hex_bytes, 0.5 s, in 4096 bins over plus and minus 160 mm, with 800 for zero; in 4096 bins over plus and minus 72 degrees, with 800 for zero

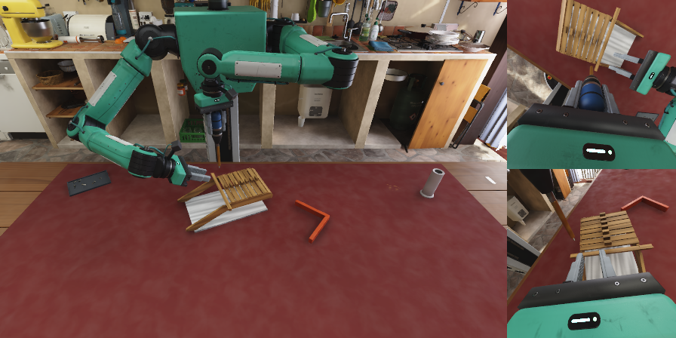R -164 567 725, 76 52 39, 45 2 -89, 30. L -119 423 790, 0 100 0, -85 0 -52, 36. Base. Camera 700, 0 60 80, 100 -1 0

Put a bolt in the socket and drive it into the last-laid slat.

9169BDA727B26F981DBA08147F78B3800800800FFF800800800
